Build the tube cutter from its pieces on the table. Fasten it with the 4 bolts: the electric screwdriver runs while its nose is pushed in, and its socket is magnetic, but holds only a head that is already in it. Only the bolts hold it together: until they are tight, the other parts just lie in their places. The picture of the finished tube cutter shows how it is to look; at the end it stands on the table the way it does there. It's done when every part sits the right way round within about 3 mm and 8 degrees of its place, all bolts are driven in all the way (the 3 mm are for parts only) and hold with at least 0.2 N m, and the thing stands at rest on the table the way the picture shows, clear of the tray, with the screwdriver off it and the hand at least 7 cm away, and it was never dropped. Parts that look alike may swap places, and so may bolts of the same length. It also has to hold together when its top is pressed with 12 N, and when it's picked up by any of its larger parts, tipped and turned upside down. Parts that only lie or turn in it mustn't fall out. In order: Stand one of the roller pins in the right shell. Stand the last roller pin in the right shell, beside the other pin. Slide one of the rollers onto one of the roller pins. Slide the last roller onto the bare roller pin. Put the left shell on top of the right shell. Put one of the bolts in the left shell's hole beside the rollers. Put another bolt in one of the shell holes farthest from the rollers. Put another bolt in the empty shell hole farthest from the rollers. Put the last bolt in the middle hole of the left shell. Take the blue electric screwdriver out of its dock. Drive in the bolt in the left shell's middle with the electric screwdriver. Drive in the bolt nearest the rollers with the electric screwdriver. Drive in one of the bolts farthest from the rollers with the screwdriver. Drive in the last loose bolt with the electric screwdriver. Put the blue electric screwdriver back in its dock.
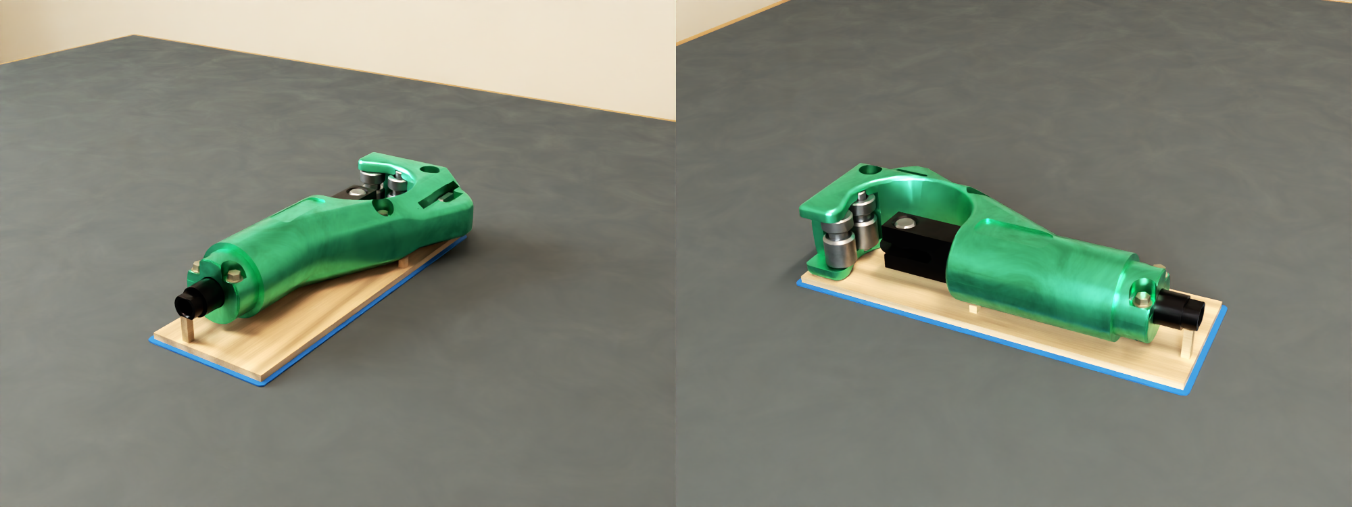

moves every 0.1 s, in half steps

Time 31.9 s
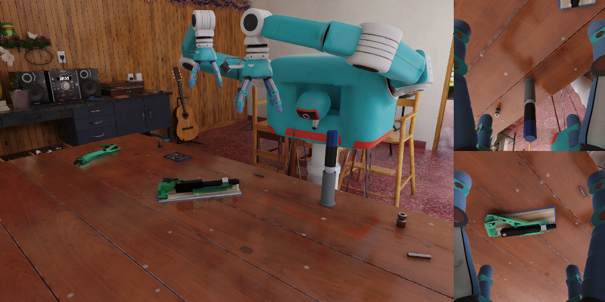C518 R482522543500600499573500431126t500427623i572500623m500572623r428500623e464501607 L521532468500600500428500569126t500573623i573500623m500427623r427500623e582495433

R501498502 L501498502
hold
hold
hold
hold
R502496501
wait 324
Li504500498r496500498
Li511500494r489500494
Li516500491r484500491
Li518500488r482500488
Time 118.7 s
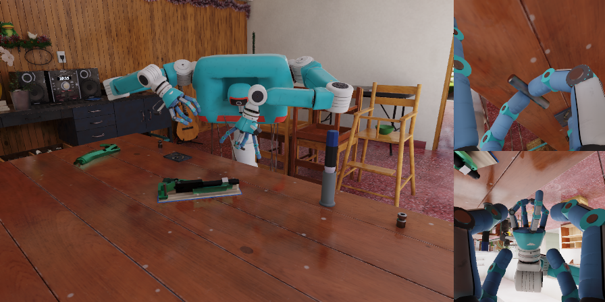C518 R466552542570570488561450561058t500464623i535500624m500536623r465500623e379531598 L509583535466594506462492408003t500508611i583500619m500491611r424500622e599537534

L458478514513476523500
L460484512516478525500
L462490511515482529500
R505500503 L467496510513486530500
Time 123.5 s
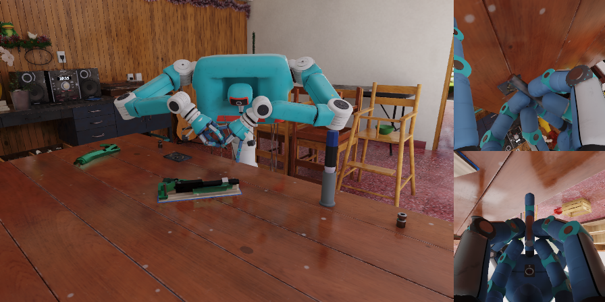C518 R492577539570570488561450561017t500486623i512500623m500516624r483500623e395548584 L494582538430570511484500401003t500508610i583500619m500491611r424500622e603553541

Rt500505500i495500500m500493499r506500500
R501498502t500505500i494500500m500493499r506500500 L501496502
Rt500505500i499500499m500492499r506500499
Rt500499500m500493499r507500499
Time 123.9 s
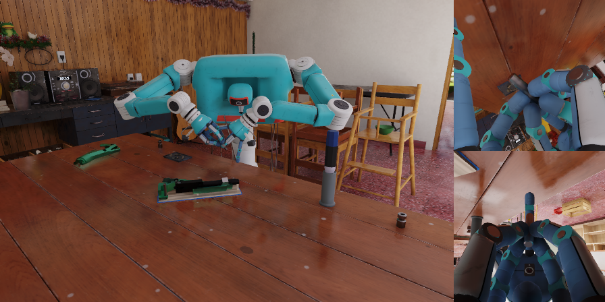C518 R492577539570570488561450561007t500490624i509500624m500510624r488500624e395548585 L494582538430571511484500401003t500508610i583500619m500491611r424500622e603553541

Rt500499499r507500499
Rt500504498i494500498m500494497r504500498
Rt500509496i489500495m500490494r507500495
Rt500511495i485500493m500486492r511500493
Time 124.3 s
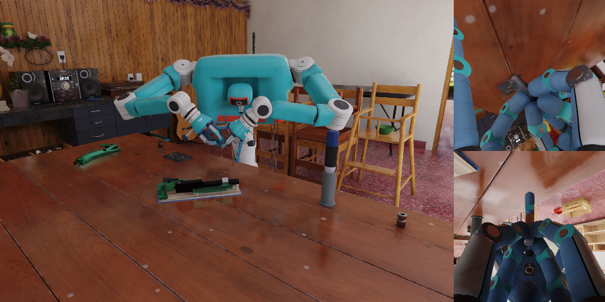C518 R492577539570570488561450561005t500490623i509500624m500509624r491500624e395548585 L494582538430570511484500401003t500508610i583500619m500491611r424500622e603553541

hold
Lt500495497
Lt500498499i501500500m500504498
Lt500501500m500499500
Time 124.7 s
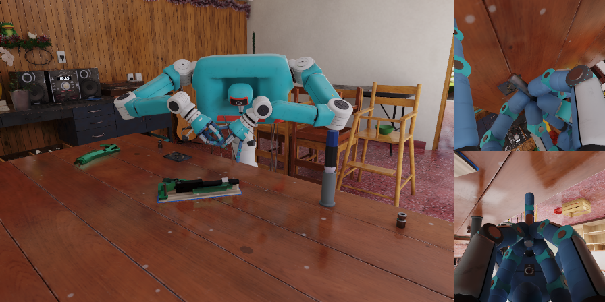C518 R492577539570570488561450561004t500491623i508500624m500509624r491500623e395548585 L494582538430570511484500401003t500508611i583500619m500491611r424500622e603553541

Lt500502500m500498500
Ri487499493m501486492 Lt500503499m500497499
Ri487499493m501486492r511499494 Lt500504499i499500501m500496499
Ri487499493r511499494 Lt500505500i504500497m500495499r493500497
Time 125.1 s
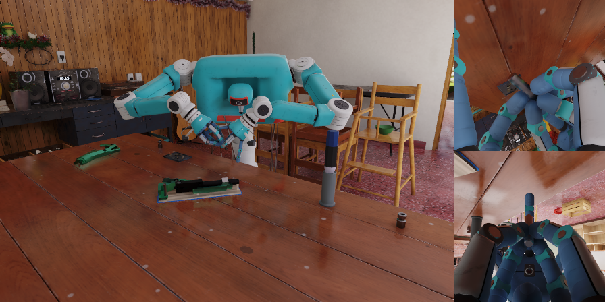C518 R492577539570570488561450561004t500491623i508500624m500508624r491500623e395548585 L494582538430570511484500401010t500511610i584500618m500488611r424500622e603553541

Ri487499493r511499494 Li508500494m500496500r488500493
Ri487499493r511499494 Li505500496m500497500r486500491
Ri487499493r511499494 L504498501t500502500i510500492m500497500r488500491
Ri487499493r511499494 L506498500i508500493m500498500r492500494
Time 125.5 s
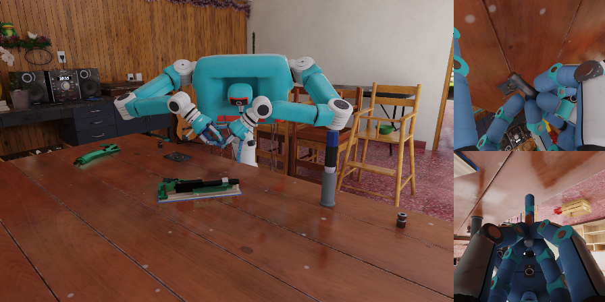C518 R492577539570570488561450561004t500491623i508500624m500508624r491500623e395548584 L495582538430571511484500401018t500515611i587500616m500484611r413500616e603553541

Ri487499493r511499494 L515496500m500499500r491500493
Ri487499493m501487493r511499494 L526490497i505500495
Ri487499493m501487493r511499494 L538480493r492500494
Ri487499493m501487493r511499494 L546472493t500500501i505500496r494500495
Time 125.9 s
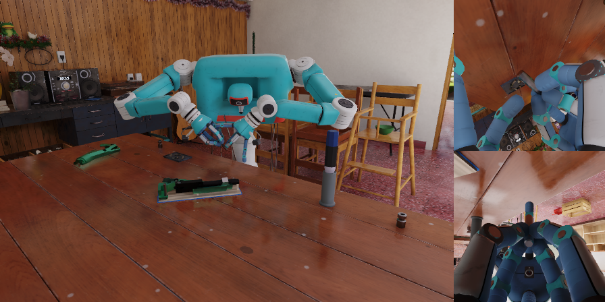C518 R492577539570570488561450561004t500491623i508500624m500508624r491500623e395548584 L500580537430570511484500401020t500516610i591500613m500483611r405500609e608552542

R492490500i487499492m501487492r511499493 L542468494i505500496r498500498
R479478500499498502500i487499492m501487492r511499493 L534470496i506500495r501500501
R464478485498496509500i487499493m501487493r511499494 L538468493499502498500i503500497
R454486464497494520500i487498493m501487492r511498494 L553462489500502494500
